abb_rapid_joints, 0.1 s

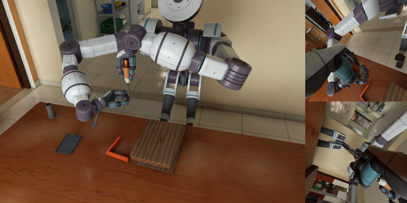R joints 117 58 -105 98 -8 105 -12, 516 -180 244, -34 94 -4, -94 -34 10, 0, tips 24 50 133, 28 65 135, 9 55 83. L joints 125 17 -72 104 -64 77 146, 518 -182 384, 7 2 -100, 55 83 5, 25, tips 21 -34 153, 33 -79 154, 8 -79 154. Torso joints 389. Base. Camera 1537 259 971, -79 -24 -56, -28 96 -2
T_ROB_R: MoveAbsJ [116.6,57.7,-105.0,98.1,-8.1,105.2,-11.9], vmax, fine, tool0;
T_ROB_R: g_MoveTo 0.0;
T_ROB_R: Set_thumb [24.0,49.8,132.8];
T_ROB_R: Set_index [27.8,65.5,134.5];
T_ROB_R: Set_middle [9.0,54.8,82.8];
T_ROB_L: MoveAbsJ [125.2,16.8,-72.4,104.4,-64.0,77.4,145.7], vmax, fine, tool0;
T_ROB_L: g_MoveTo 24.7;
T_ROB_L: Set_thumb [21.1,-34.0,152.6];
T_ROB_L: Set_index [33.1,-78.8,154.0];
T_ROB_L: Set_middle [8.3,-79.4,153.9];
Set_torso [389.3];
Set_base [0.0,0.0,0.0];

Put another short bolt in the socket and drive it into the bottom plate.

T_ROB_R: MoveAbsJ [116.7,57.8,-105.0,98.2,-8.1,105.1,-11.9], vmax, fine, tool0;
T_ROB_R: g_MoveTo 0.3;
T_ROB_R: Set_thumb [24.1,51.2,132.1];
T_ROB_R: Set_index [28.6,64.1,133.2];
T_ROB_R: Set_middle [9.0,54.8,83.0];
T_ROB_L: MoveAbsJ [125.0,17.0,-72.5,104.8,-64.2,77.2,145.7], vmax, fine, tool0;
T_ROB_L: g_MoveTo 9.6;
T_ROB_L: Set_thumb [23.7,-58.8,145.6];
T_ROB_L: Set_index [30.8,-67.5,150.5];
T_ROB_L: Set_middle [8.8,-69.1,149.6];
